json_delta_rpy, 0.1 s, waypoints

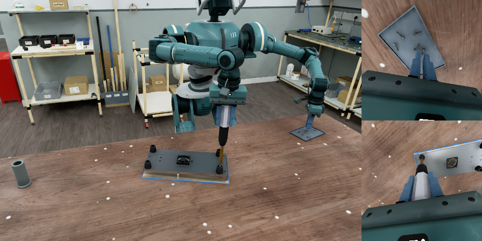R 597 -187 246, 0 0 -100, -35 -94 0, 29. L 385 377 35, 0 -1 -100, -86 51 -1, 7. Base. Camera 1293 -551 656, -85 26 -47, 29 96 1

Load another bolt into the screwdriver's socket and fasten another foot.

{"right": {"position": {"x": -0.5, "y": 0.3, "z": -5.9}, "rotation": {"roll": 0.1, "pitch": -0.3, "yaw": 0.0}, "grip": 0.00}, "left": {"position": {"x": -0.2, "y": 0.1, "z": 0.1}, "rotation": {"roll": -0.5, "pitch": 0.1, "yaw": 0.0}, "grip": 0.08}}
